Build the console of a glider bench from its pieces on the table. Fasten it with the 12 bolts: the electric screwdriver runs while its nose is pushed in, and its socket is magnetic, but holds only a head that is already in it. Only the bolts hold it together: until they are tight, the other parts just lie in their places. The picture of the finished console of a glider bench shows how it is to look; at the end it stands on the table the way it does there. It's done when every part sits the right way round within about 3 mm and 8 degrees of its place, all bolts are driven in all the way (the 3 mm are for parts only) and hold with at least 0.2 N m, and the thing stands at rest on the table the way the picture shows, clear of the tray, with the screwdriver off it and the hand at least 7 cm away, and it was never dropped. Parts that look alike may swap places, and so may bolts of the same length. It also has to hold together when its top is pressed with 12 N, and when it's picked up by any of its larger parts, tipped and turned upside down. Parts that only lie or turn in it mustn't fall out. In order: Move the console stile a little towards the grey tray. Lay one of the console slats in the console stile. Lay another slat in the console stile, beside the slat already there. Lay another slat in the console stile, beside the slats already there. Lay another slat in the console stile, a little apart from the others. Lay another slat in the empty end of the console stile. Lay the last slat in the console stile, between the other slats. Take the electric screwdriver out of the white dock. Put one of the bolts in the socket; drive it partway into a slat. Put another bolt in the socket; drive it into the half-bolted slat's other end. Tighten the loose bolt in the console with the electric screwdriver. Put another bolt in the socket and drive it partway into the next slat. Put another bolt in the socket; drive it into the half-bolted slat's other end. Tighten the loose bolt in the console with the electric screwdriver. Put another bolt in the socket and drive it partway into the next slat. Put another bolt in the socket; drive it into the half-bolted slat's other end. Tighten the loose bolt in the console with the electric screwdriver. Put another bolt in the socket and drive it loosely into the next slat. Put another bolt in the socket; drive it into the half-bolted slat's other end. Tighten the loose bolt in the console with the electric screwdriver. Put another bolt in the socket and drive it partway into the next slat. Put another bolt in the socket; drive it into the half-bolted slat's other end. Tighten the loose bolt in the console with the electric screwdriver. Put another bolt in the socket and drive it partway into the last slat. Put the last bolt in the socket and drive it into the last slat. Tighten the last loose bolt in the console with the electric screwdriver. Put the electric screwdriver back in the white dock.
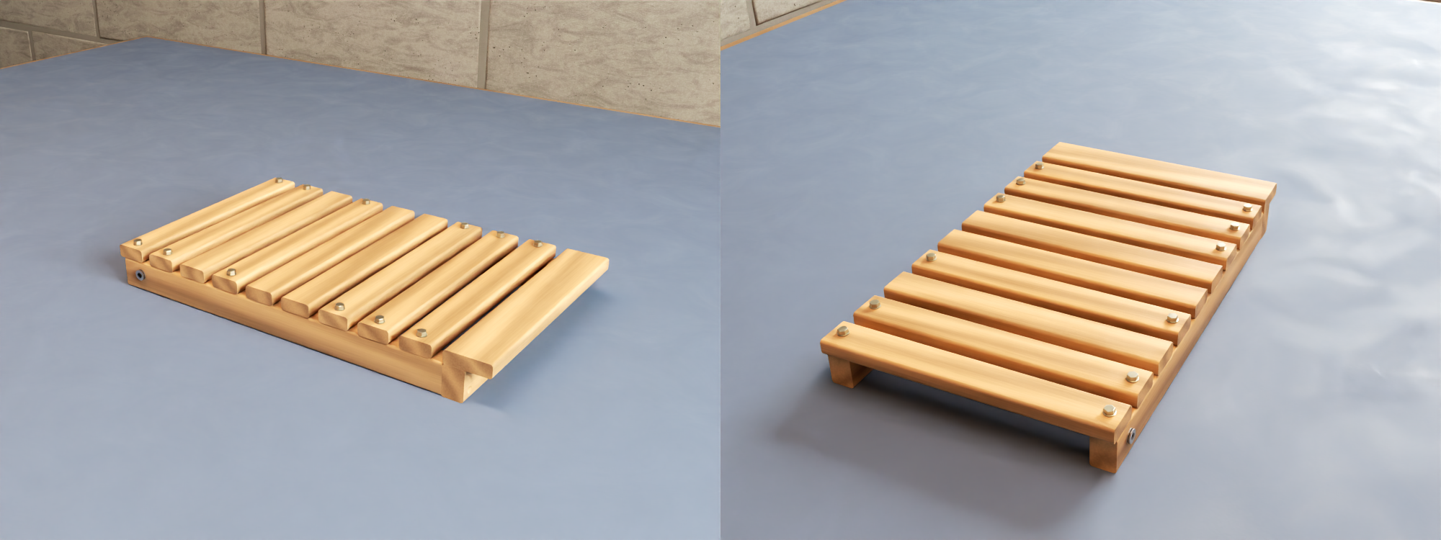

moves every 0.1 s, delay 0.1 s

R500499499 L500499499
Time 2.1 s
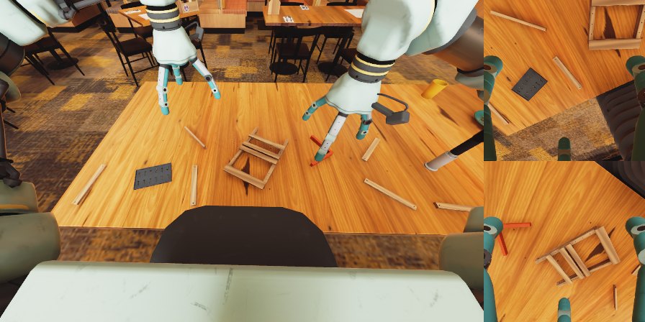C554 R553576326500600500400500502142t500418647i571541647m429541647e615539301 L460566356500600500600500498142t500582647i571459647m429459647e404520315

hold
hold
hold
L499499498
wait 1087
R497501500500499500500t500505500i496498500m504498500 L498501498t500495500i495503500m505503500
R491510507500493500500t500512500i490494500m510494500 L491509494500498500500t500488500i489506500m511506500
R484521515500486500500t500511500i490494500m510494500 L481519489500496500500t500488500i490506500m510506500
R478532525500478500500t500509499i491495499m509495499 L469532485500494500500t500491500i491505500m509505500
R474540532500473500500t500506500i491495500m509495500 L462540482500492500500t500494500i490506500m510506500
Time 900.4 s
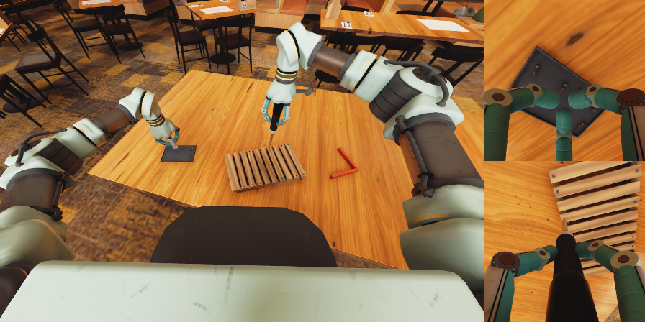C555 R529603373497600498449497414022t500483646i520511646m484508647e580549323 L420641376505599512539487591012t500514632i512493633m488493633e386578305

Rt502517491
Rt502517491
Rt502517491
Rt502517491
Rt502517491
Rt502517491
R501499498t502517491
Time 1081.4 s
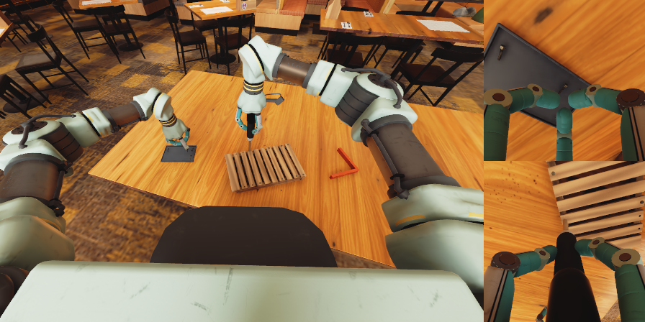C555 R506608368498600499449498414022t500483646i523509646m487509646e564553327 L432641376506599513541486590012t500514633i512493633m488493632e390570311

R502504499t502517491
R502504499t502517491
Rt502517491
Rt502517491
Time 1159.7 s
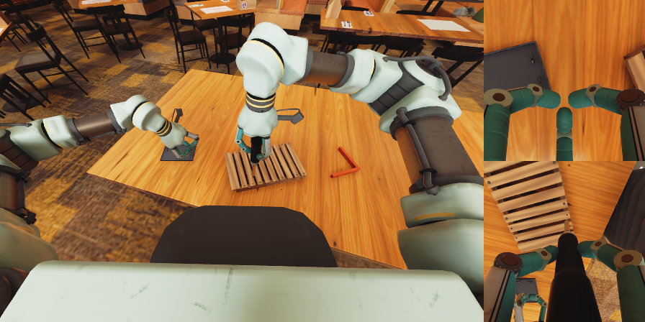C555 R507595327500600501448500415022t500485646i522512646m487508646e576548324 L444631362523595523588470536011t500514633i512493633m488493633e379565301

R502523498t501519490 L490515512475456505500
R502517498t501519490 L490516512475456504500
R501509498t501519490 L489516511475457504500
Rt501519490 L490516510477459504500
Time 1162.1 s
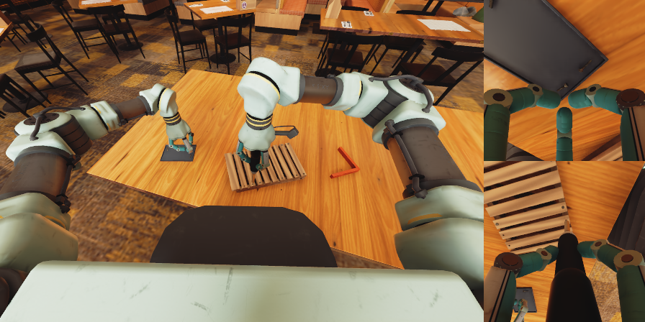C555 R507603326500600501448500415022t500485646i522512646m487508646e577553324 L437640367510599489535507593011t500514633i512493633m488493633e395567315

Rt501519490
Rt501519489
Rt501519489
Rt501519489m524489484
Rt501519490
Rt501519490
Rt501519489
Rt501519489
Rt501519489
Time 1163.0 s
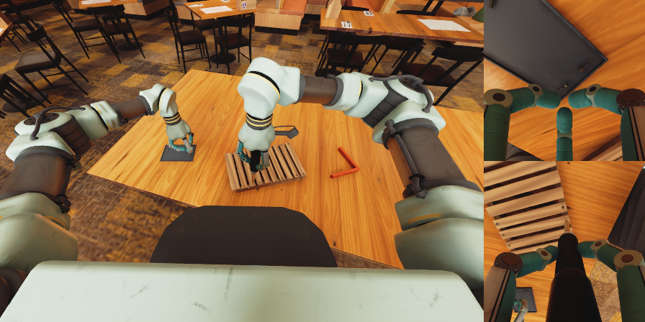C555 R507603326500600501448500415022t500485646i522512646m487508646e577553324 L437640367510599489535507593011t500514633i512493633m488493633e395567315

Rt501519489
Rt501519490
Rt501519490
Rt501519489
Rt501519489
Rt501519489
Rt501519489
Rt501519489
Rt501519490
Rt501519490
Rt501519489
Rt501519489
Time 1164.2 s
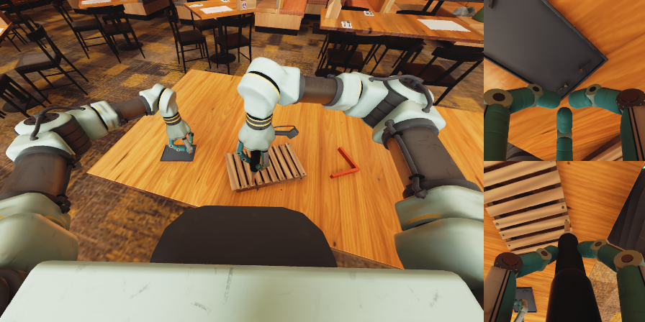C555 R507603326500600501448500415022t500485646i522512646m487508646e577553324 L437640367510599489535507593011t500514633i512493633m488493633e395567315

Rt501519489
Rt501519489
R501498500t501519489
Rt501519489
Rt501519489
R501499499t501519489
R501501498t501519489
R501502498t501519489
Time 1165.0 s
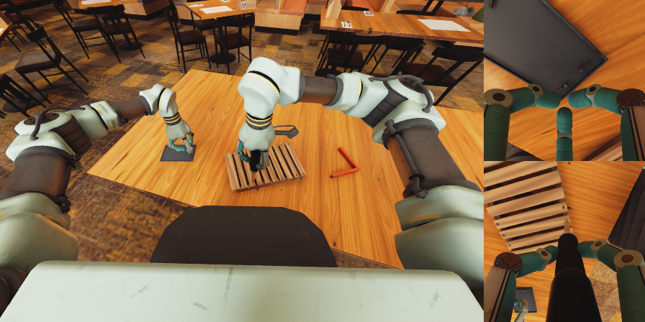C555 R507603327500600501448500415022t500485646i522512646m487508646e577554324 L437640367510599489535507593011t500514633i512493633m488493633e395567315

R501502499t501519489
R501502499t501519489
R500503499t501519489i472485483
Rt501519489
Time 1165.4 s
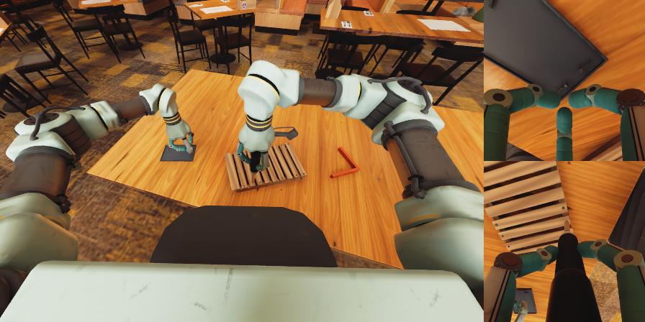C555 R507605327500600501448500415022t500485646i522513646m487508646e577555324 L437640367510599489535507593011t500514633i512493633m488493633e395567315

Rt501519490
Rt501518490
Rt501518490
Rt501519490
Rt501519490
Rt501519489i473484483
Rt501519489
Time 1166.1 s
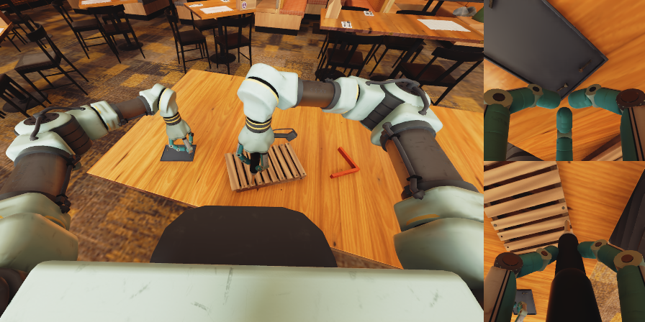C555 R507605327500600501448500415022t500485646i522513646m487508646e577555324 L437640367510599489535507593011t500514633i512493633m488493633e395567315

Rt501519489
Rt501519489
Rt501519489
Rt501519489
Rt501519490
Rt501519490
Rt501519489
R501498499t501519489
Rt501519489
R501499499t501519489
R501500499t501519489
R501501499t501519489
R501501499t501519489
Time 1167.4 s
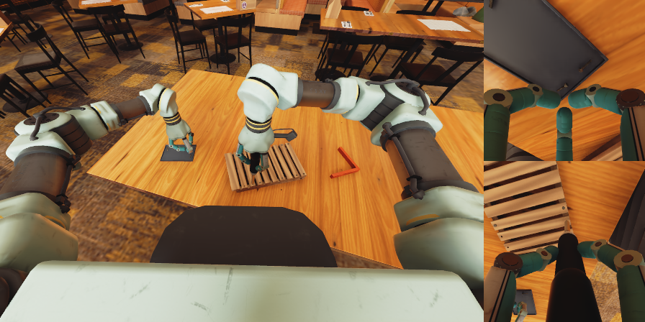C555 R507606327500600501448500415022t500485646i522513646m487508646e577555324 L437640367510599489535507593011t500514633i512493633m488493633e395567315

R500501499t501519489
Rt501518489
Rt501518490
R501498499t501518490
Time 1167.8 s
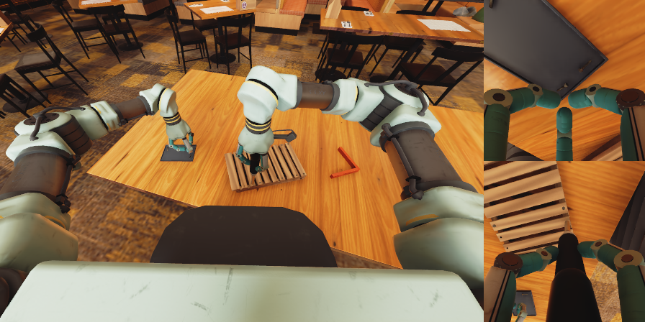C555 R507606327500600501448500415022t500485646i522513646m487508646e577556324 L437640367510599489535507593011t500514633i512493633m488493633e395567315

Rt501518490
Rt501518490
Rt501518490
Rt501518490
Rt501518490
Rt501518490
Rt501518490
Rt501518490
Rt501518490
Rt501518490
Rt501518490
Rt501518490
R500498499t501518490
Rt501518490
R499499500t501518490
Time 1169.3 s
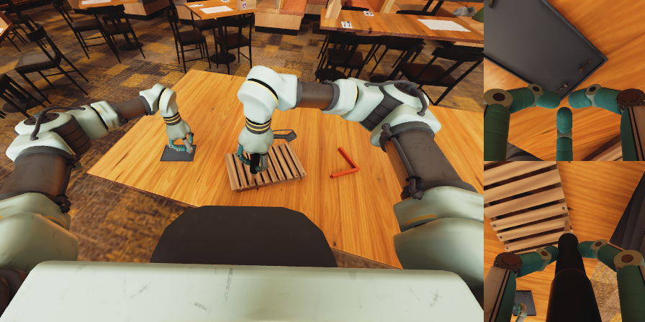C555 R507606327500600500448500415022t500485646i522512646m487508646e577556324 L437640367510599489535507593011t500514633i512493633m488493633e395567315

Rt501518490
Rt501518490
Rt501518490
R500499499t501518490
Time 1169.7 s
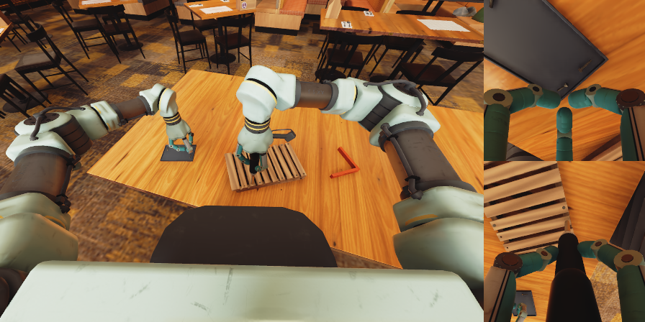C555 R507606327500600500448500415022t500485646i522512646m487508646e576556325 L437640367510599489535507593011t500514633i512493633m488493633e395567315

Rt501518490
Rt501518490i472485483
Rt501518490
Rt501518490
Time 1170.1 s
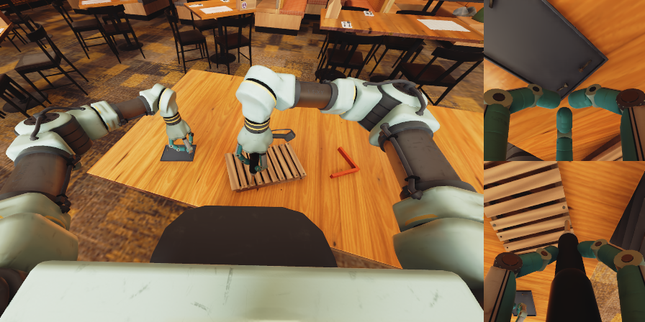C555 R507606327500600500448500415022t500485646i522513646m487508646e576556325 L437640367510599489535507593011t500514633i512493633m488493633e395567315

Rt501518490
Rt501518490
Rt501518490
Rt501518490
Rt501518490
Rt501518490
Rt501518490
Rt501518490
Rt501518490
R502499498t501518490
R503499497t501518490
R503500497t501518490
R502501498500500501500t501518490
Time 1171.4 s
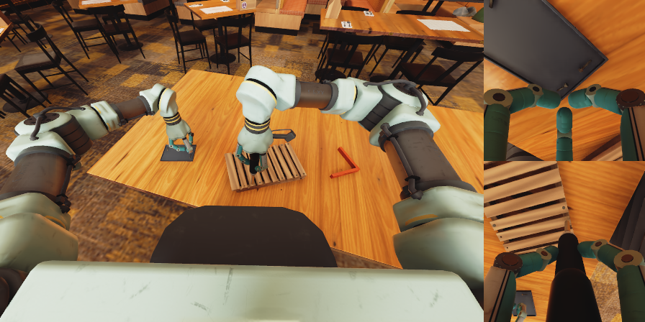C555 R507606327500600501448501415022t500485646i522513646m487508646e577556324 L437640367510599489535507593011t500514633i512493633m488493633e395567315

R502502498t501518490
R501503498t501518490
R501503499t501518490m524490485
R501503499t501518490
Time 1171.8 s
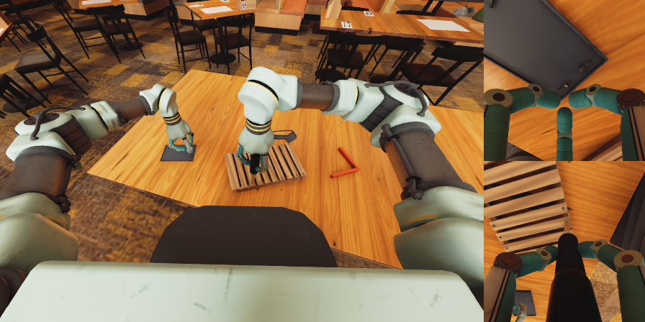C554 R507607327499600501448500415021t500485646i522513646m487508646e577556324 L437640367510599489535507593011t500514633i512493633m488493633e395567315

R501503499t501518490
R501503499t501518490
Rt501518490
R502503499t502518490
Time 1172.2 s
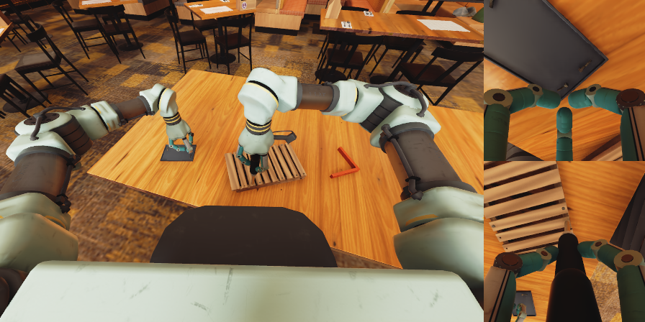C554 R507607327499600501448500415021t500485646i522513646m487508646e577557324 L437640367510599489535507593011t500514633i512493633m488493633e395567315

Rt502518490
Rt502518490
Rt502518490
Rt502518490
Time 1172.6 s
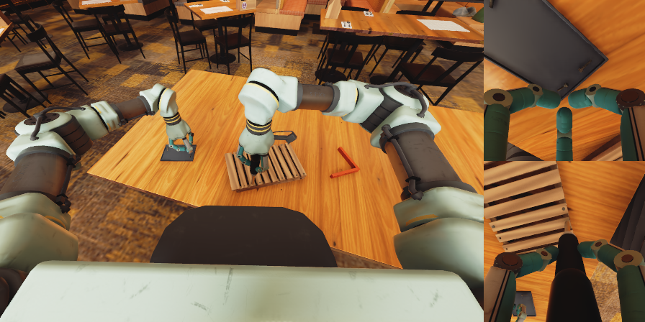C554 R508607327499600501448500415021t500485646i522513646m487508646e577557324 L437640367510599489535507593011t500514633i512493633m488493633e395567315

R501503499t502518490
Rt502518490
R500502499t502518490
Rt502518490i472484483
